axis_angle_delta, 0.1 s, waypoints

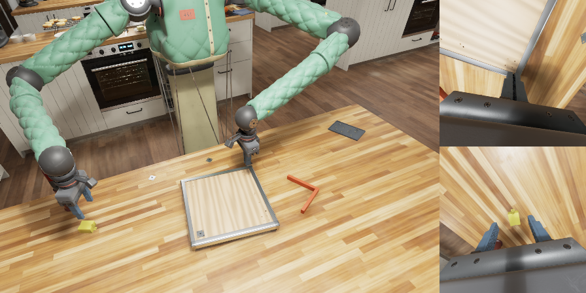R 684 -617 130, 0 0 -100, 93 -38 0, 62. L 669 -10 84, 0 0 -100, -100 0 0, 3. Base. Camera 1390 -357 821, -74 24 -63, 36 93 -7

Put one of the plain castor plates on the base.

right position: -1.5 -2.9 0.1; rotation: 0.16 0.01 -0.99 1.2
left position: 0.7 -3.3 -0.1; rotation: -0.04 -0.06 -1.00 7.1; gripper: 0.0
base: 0.0 0.0 0.0
